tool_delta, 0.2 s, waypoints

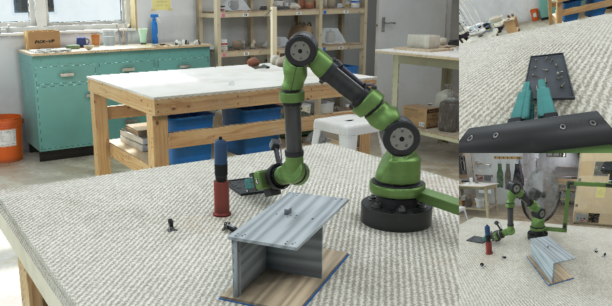R 55 506 1766, -47 36 81, 86 0 51, 12. Camera 540, 0 23 97, 100 2 0

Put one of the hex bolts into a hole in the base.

R498500507501500500500
